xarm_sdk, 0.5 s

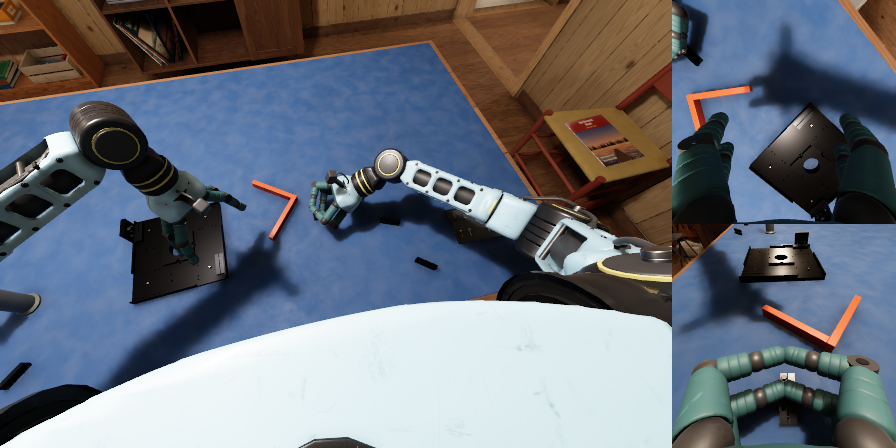R 427 -25 797, -1 83 -55, 100 1 0, 0, tips 19 -5 109, 19 6 109, -19 5 108, -19 -5 108. L 380 174 901, -15 -15 -98, -71 70 0, 112, tips 19 66 131, 19 -66 131, -19 -66 131, -19 66 131. Base. Camera 114 -14 1358, 43 -10 -90, -22 -97 0
right.set_servo_cartesian([426.7, -25.0, 797.3, 180.0, -56.6, 90.7])
right.set_gripper_position(0)
right.move_thumb(18.6, -4.9, 108.6)
right.move_index(18.6, 5.7, 108.8)
right.move_middle(-18.6, 4.7, 107.7)
right.move_ring(-18.6, -4.8, 107.7)
left.set_servo_cartesian([379.8, 174.4, 900.5, 179.9, -12.0, -134.4])
left.set_gripper_position(850)
left.move_thumb(18.5, 66.0, 131.1)
left.move_index(18.6, -66.1, 131.1)
left.move_middle(-18.6, -66.1, 131.0)
left.move_ring(-18.6, 66.0, 131.1)
base.move(0.0, 0.0, 0.0)

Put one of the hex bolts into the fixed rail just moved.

right.set_servo_cartesian([425.7, -19.2, 785.9, 180.0, -57.8, 90.7])
right.move_thumb(18.6, 0.9, 104.7)
right.move_index(18.6, -2.7, 102.4)
right.move_middle(-18.6, -1.6, 102.5)
right.move_ring(-18.6, 1.5, 102.5)
left.set_servo_cartesian([379.8, 174.2, 900.5, 179.9, -12.0, -134.4])
left.move_thumb(18.5, 66.1, 131.0)
left.move_ring(-18.6, 66.1, 131.0)
base.move(0.0, 0.1, 0.0)
